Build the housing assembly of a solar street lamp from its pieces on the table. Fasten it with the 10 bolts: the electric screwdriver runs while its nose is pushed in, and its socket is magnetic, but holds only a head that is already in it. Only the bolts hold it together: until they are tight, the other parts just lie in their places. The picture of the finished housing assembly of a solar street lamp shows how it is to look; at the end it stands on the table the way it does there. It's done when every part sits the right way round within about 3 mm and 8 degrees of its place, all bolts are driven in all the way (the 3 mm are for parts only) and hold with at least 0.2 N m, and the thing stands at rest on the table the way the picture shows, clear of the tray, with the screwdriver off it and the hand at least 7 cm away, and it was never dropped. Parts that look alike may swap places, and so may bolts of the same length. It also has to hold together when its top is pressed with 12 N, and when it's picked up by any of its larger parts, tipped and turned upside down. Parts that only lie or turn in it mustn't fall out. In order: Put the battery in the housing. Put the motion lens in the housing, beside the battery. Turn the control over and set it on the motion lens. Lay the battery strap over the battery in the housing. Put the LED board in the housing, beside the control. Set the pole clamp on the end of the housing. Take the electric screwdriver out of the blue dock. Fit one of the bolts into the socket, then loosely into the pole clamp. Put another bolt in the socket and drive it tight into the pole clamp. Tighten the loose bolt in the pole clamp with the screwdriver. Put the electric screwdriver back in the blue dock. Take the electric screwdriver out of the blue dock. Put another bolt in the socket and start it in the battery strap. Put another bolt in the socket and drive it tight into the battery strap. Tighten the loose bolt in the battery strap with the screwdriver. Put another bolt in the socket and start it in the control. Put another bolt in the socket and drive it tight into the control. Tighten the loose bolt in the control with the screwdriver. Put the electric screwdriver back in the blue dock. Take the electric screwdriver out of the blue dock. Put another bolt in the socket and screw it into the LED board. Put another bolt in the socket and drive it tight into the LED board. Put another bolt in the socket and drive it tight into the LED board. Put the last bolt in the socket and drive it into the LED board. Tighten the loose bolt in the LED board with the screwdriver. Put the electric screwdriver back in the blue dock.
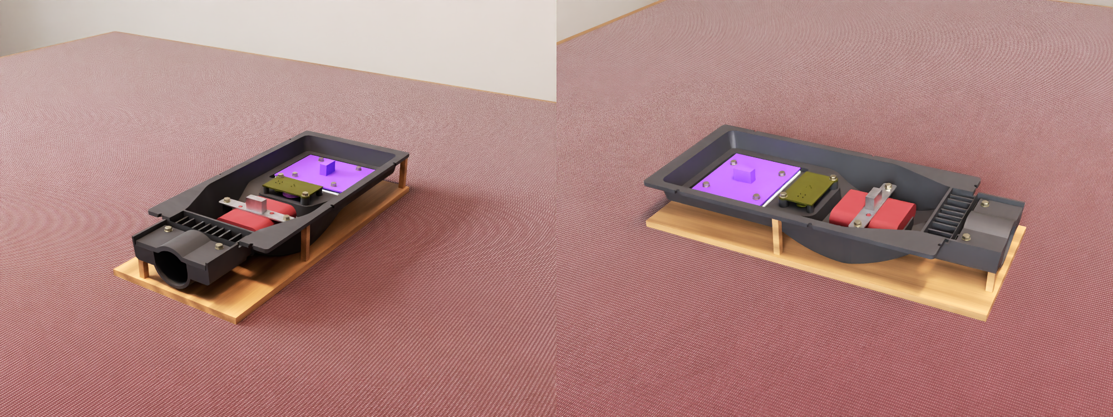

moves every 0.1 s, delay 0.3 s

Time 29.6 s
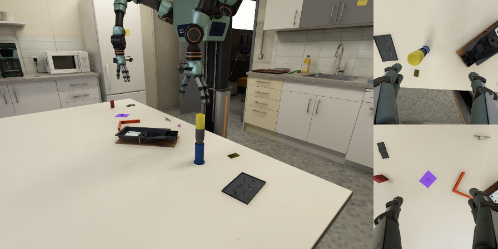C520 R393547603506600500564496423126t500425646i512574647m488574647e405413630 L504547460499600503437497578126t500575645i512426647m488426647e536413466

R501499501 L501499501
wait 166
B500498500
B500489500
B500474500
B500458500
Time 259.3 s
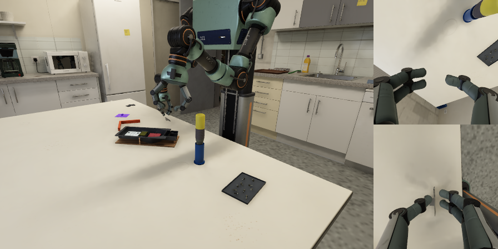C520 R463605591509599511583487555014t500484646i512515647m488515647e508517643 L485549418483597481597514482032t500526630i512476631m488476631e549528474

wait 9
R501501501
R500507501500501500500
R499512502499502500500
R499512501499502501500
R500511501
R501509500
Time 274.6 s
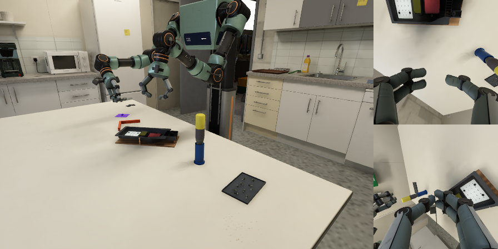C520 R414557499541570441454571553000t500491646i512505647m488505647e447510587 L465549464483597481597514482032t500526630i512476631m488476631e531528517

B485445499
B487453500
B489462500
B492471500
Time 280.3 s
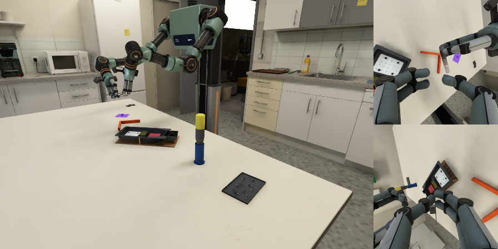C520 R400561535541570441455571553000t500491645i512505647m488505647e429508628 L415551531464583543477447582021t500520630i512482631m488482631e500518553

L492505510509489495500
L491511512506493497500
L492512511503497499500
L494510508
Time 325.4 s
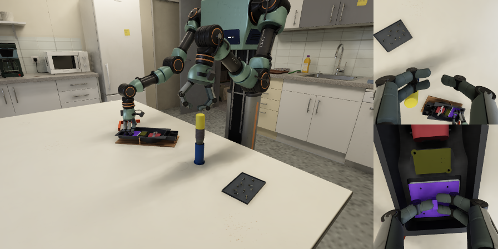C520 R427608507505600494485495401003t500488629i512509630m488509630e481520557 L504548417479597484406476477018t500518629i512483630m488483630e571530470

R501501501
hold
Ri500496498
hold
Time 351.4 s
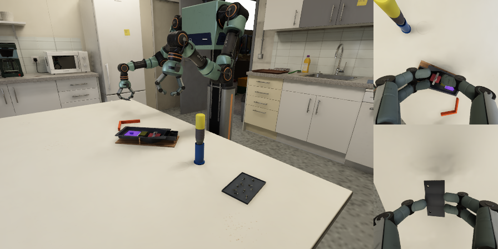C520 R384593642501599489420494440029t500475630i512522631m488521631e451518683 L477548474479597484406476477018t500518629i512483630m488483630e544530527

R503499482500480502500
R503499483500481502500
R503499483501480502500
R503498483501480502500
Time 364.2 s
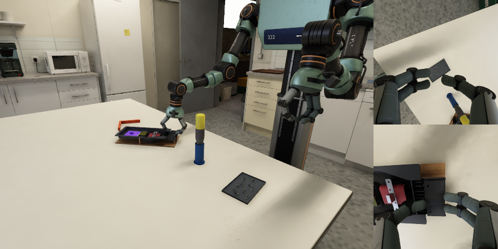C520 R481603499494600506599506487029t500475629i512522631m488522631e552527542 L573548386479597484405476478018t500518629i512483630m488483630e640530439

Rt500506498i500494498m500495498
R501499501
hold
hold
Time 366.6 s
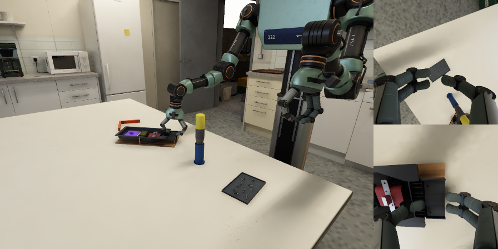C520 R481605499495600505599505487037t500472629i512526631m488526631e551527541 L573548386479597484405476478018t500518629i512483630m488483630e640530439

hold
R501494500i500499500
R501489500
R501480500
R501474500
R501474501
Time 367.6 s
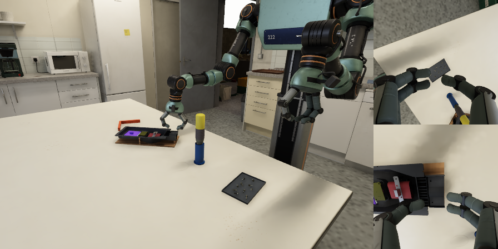C520 R481595499495600505599506487038t500471630i512527631m488527631e552528543 L573548386479597484405476478018t500518629i512483630m488483630e640530439

hold
hold
hold
hold
hold
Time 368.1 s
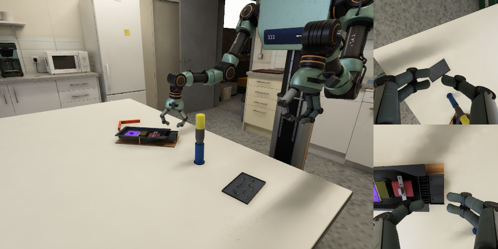C520 R481593499495600505599506487038t500471630i512527631m488527631e552528543 L573548386479597484405476478018t500518629i512483630m488483630e640530439

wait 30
R501497501 L501497501
R501490501e499491499 L501491501e499491500
R501482501e499482499 L501482501e499482500
R500477500e499475498 L501477500e499476500
R501480501e499478498 L501480501e499479500
R501485500 L501486501
hold
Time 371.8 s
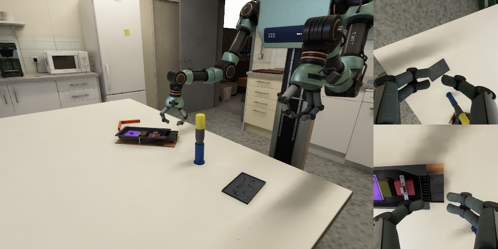C520 R481589499495600505599506487038t500471630i512527631m488527631e552525543 L573544386479597484405476478018t500518629i512483630m488483630e640526439

hold
hold
hold
hold
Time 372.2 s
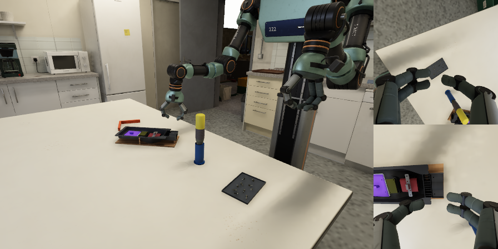C520 R482584499495600505599506487038t500471630i512527631m488527631e552519543 L573539386479597484405476478018t500518629i512483630m488483630e640521439

hold
hold
hold
hold
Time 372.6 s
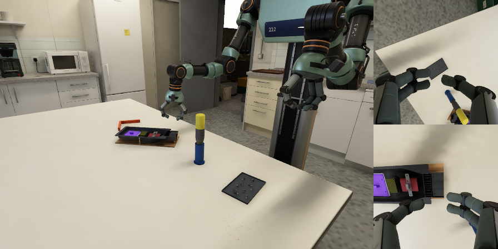C520 R481584498495600505599506487038t500471630i512527631m488527631e552519543 L573539386479597484405476478018t500518629i512483630m488483630e640521438

R501499501
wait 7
Rt500498503i500503503m500503503
Rt500486512i500515512m500515512
Rt500471516i500532516m500532516
Rt500464512i500540511m500540511
Rt500469504i500527504m500527504
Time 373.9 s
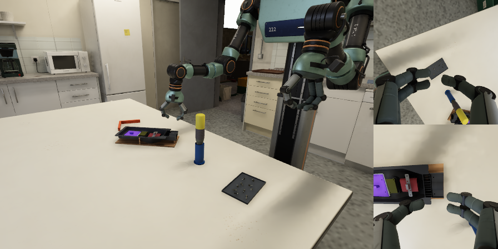C520 R481584499495600505599506487039t500471631i512527632m488528632e552519543 L573539386479597484405476478018t500518629i512483630m488483630e640521438

Ri500512500m500512500
Rt500491498i500506499m500506499
hold
Rt500498500m500503500
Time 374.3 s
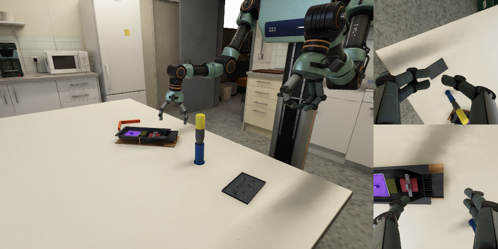C520 R481584499495600505599506487117t500434647i512568647m488568647e552519543 L573539386479597484405476478018t500518629i512483630m488483630e640521438

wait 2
B499503500
B498514500
B495530500
B493545500
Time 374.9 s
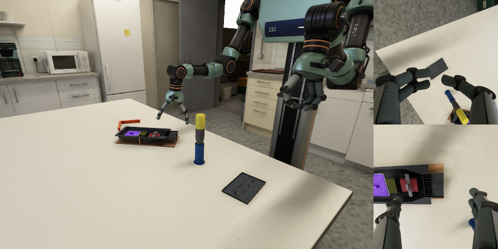C520 R481584499495600505599506487126t500424646i512573646m488574647e552519543 L573539386479597484405476478018t500518629i512483630m488483630e640521438

B491554501
L506500496 B491557501
B492549501
B494538500
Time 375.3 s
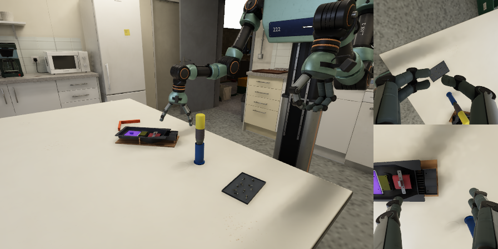C520 R488584493496600505599505487126t500424646i512573646m488574647e560520536 L579539380480597484405477478018t500518629i512483630m488483630e648521431

B497522500
hold
hold
hold
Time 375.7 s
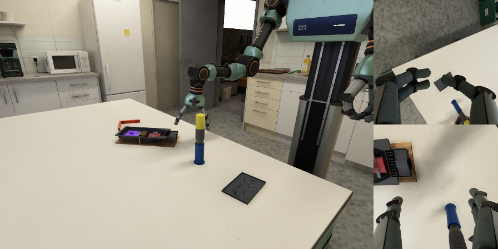C520 R505583477494600506599506487126t500424646i512573646m488574647e576519522 L597539364479597485406476477018t500518629i512483630m488483630e663521417

hold
hold
hold
hold
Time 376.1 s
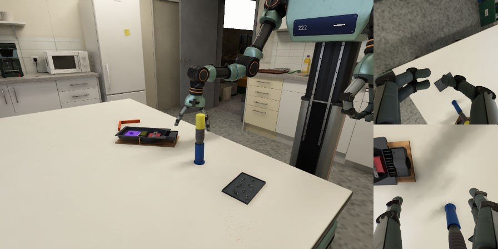C520 R505584476495600505599506487126t500424646i512573646m488574647e576519521 L597539364479597484405476478018t500518629i512483630m488483630e664521416

hold
hold
hold
hold
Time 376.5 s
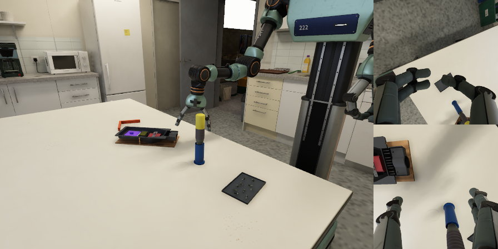C520 R506583476495600505599506487126t500424646i512573646m488574647e577520521 L598539363479597485406476477018t500518629i512483630m488483630e665521416

hold
hold
hold
hold
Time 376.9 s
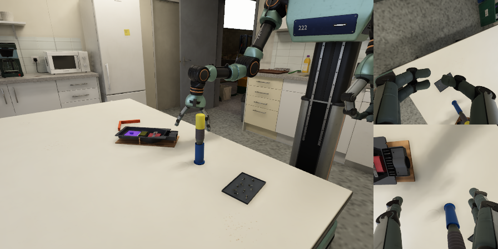C520 R506584476495600505599506487126t500424646i512573646m488574647e577519521 L597539363479597484406476478018t500518629i512483630m488483630e664521416

hold
hold
hold
hold
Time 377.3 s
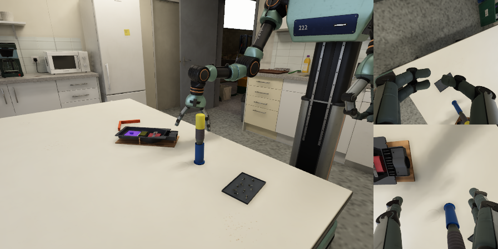C520 R506584476495600505599506487126t500424646i512573646m488574647e577519521 L597539363479597484406476478018t500518629i512483630m488483630e664521416

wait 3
R504498500500500499500t500508500i500492500m500492500
R512495499500499497500t500512500i500488500m500488500
R518492497499498495500i500488500m500489499
R519491495499497494500t500509499i500489500m500490499
R516493490499498495500t500507500i500489500m500489500
R510495481500499496500t500506500i500488500m500488500
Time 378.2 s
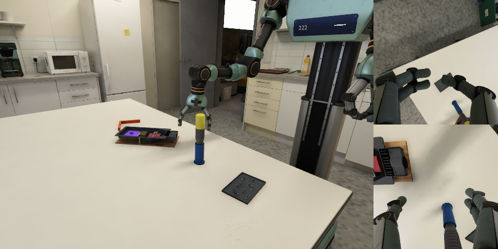C520 R509583475498600505599503488113t500434646i512564647m488564647e577520521 L597539363479597484406476478018t500518629i512483630m488483630e664521416

R505497477500499498500t500506500i500489500m500488500
R501498479t500507499i500489500m500488500
R500499487t500508499i500495500m500495500
R500498494t500508500i500496500m500495500
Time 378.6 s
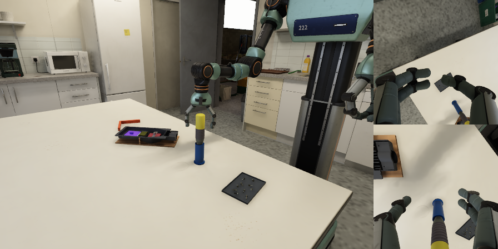C520 R514580470504600504600496491091t500443646i512550647m488551647e579520518 L598539363479597484406476478018t500518629i512483630m488483630e664521416

Rt500509500
Rt500499500i500497500
Rt500502500i500494500m500495500
Rt500506500i500492500m500492500
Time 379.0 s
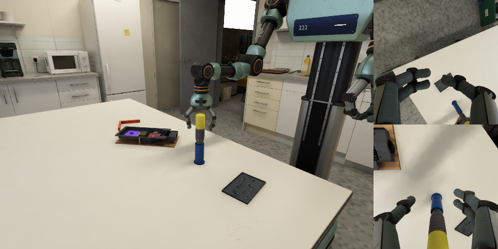C520 R514580464504600504600496491074t500452646i512543647m488542647e577517513 L598539363479597484406476478018t500518629i512483630m488483630e664521416

Rt500511499i500491499m500491499
Rt500503500i500503500m500503500
Ri500506500
hold
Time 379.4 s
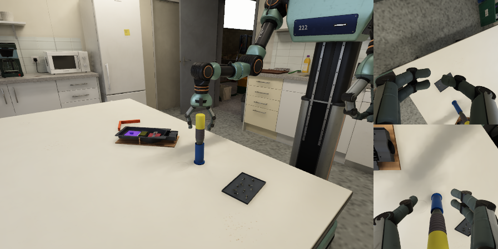C520 R514580465504600504600496491062t500457646i512536647m488536647e577517512 L598539363479597484406476478018t500518629i512483630m488483630e664521416

hold
hold
hold
hold
hold
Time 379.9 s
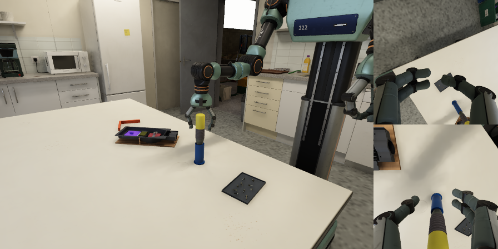C520 R514580465504600504600496491065t500458646i512540647m488540647e577517513 L598539363479597484406476478018t500518629i512483630m488483630e664521416

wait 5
R500500498
R499500487
R498500475501500500500
R497500465
R497501462
R498502470500500500500
R500503483
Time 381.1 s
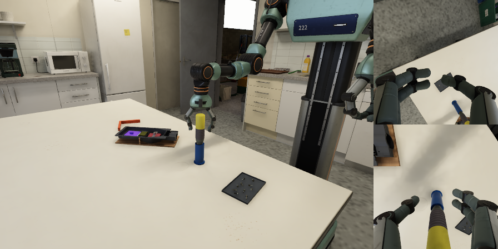C520 R513581460504600504600496491065t500458646i512540647m488540647e576515508 L598539363479597484406476478018t500518629i512483630m488483630e664521416

hold
R501499500
hold
R500499501500500500500
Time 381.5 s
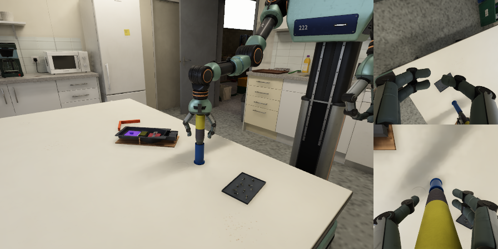C520 R512582447505600506600496491065t500458646i512541647m488540647e571505498 L597539363479597485406476478018t500518629i512483630m488483630e664521416

hold
hold
hold
hold
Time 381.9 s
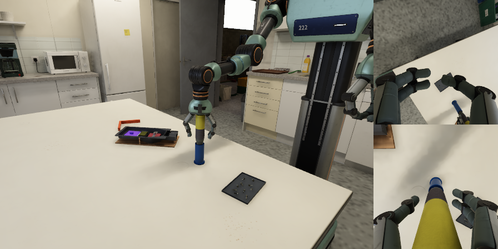C520 R512582447504600505600496491065t500458646i512541647m488540647e570505497 L598539363479597484406476478018t500518629i512483630m488483630e665521416

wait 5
R502500501
R502501501
R502502502
hold
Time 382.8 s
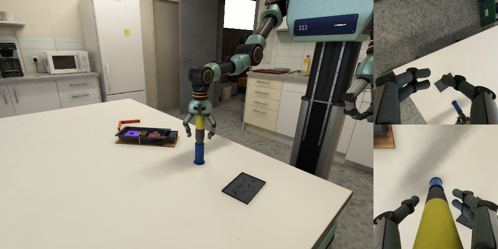C520 R512582447505600505600496491065t500458646i512541647m488540647e570505497 L598539363479597484406476478018t500518629i512483630m488483630e665521416

hold
Rt500501500i500499500m500499500
Rt500505500i500495500m500495500
hold
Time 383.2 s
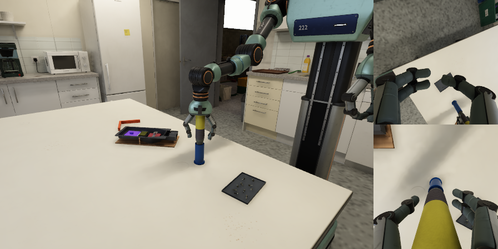C520 R512583447505600505600496491065t500458646i512541647m488540647e570505497 L598539363479597484406476478018t500518629i512483630m488483630e665521416

Rt500505500i500495500m500495500
Rt500505500i500495500m500495500
Rt500505500i500495500m500495500
Rt500505500i500495500m500495500
Rt500505500i500495500m500495500
Rt500505500i500495500m500495500
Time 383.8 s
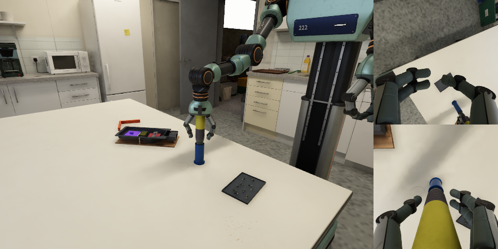C520 R512583447505600505600496491053t500464646i512535647m488535647e570505497 L598539363479597484406476478018t500518629i512483630m488483630e665521416

Rt500505500i500495500m500495500
Rt500506500i500495500m500495500
Rt500506500i500495500m500495500
Rt500501500i500495500m500495500
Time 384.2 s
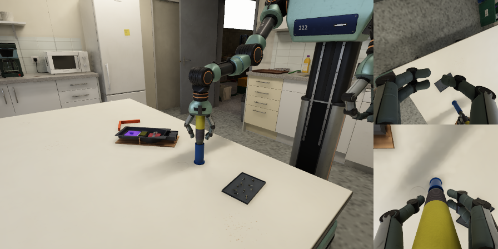C520 R512583447505600505600496491042t500470646i512529647m488529647e570505497 L598539363479597484406476478018t500518629i512483630m488483630e665521416

Ri500495500m500495500
Rt500508498i500496499m500496499
Rt500518494i500490497m500490497
R501499501t500527489i500484494m500484494
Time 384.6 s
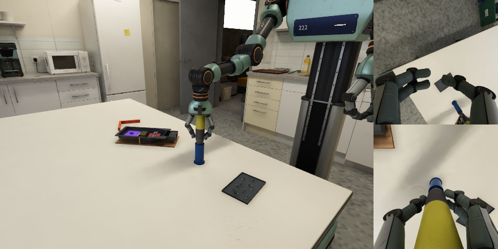C520 R512583447505600505600496491032t500475646i512524647m488524647e570505497 L598539363479597484406476478018t500518629i512483630m488483630e665521416

Rt500526489i500482493m500482493
Ri500481493m500481493
hold
hold
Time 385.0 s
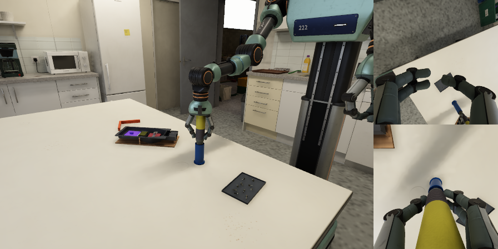C520 R512583447505600505600496491029t500477645i512523647m488523647e570505497 L598539363479597484406476478018t500518629i512483630m488483630e665521416

hold
hold
hold
hold
Ri500481493
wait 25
Rm500481493
hold
hold
hold
hold
hold
hold
hold
hold
hold
hold
hold
hold
hold
hold
hold
hold
Ri500480493
hold
hold
hold
Rt500524490
hold
hold
hold
hold
hold
hold
hold
hold
hold
hold
hold
R501493501
R500482501499500499500
R500469501499500498500
R500458501
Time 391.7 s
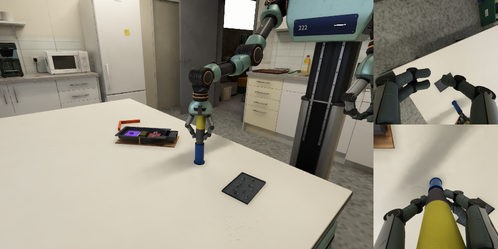C520 R512583447504600505600496491028t500477645i512522646m488522646e570505497 L598539363479597484406476478018t500518629i512483630m488483630e665521416

R501455500499501499500
R502454499499504499500
R503462499499508498500
R504479497499514498500
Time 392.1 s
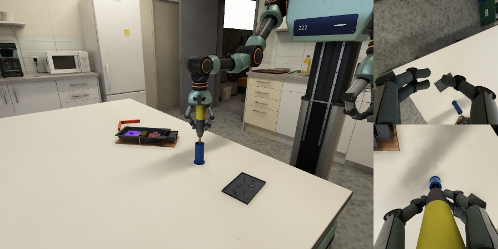C520 R512571447506600504599494491028t500477645i512523647m488522646e571506498 L597539363479597484406476478018t500518629i512483630m488483630e665521416

R504494497499518497500
R505500498498521497500
R504500498498521497500
R506500498498521497500
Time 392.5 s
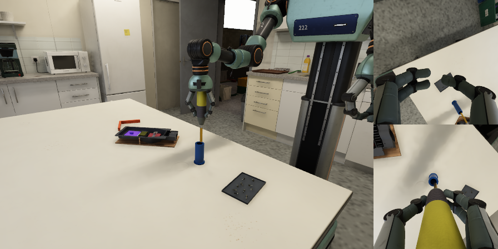C520 R513559446509600502598492481028t500477645i512523647m488522646e571506498 L598539363479597484406476478018t500518629i512483630m488483630e665521416

R506499497499520497500t500524491
R506499497499520497500
R505499497499520496500
R505499497499520496500i500480492
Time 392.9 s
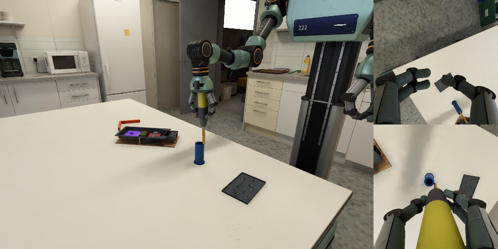C520 R516561444513599496586486450028t500477645i512523647m488522646e571506498 L597539363479597484406476478018t500518629i512483630m488483630e665521416

R506499497499520496500t500524490
R506499497499519496500
R506500497499520496500
R505500498499520495500
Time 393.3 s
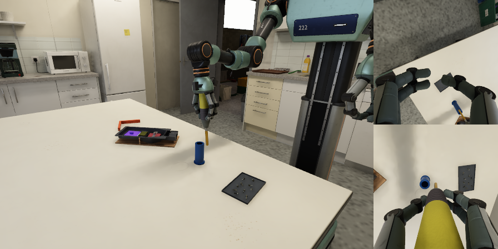C520 R518561442516598491567482428028t500477646i512522646m488522646e571507499 L598539363479597484406476478018t500518629i512483630m488483630e665521416

R506499497500520495500
R505499498500519495500
R506499497500519495500
R505499498500519495500
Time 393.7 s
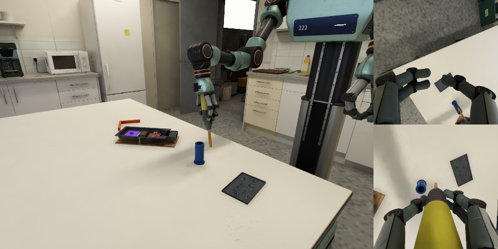C520 R520562440519597484543477413028t500477646i512522646m488522646e572508500 L598539363479597484406476478018t500518629i512483630m488483630e665521416

R506498497500520494500
R505498497500520494500
R505498498501519494500
R505498498501519494500
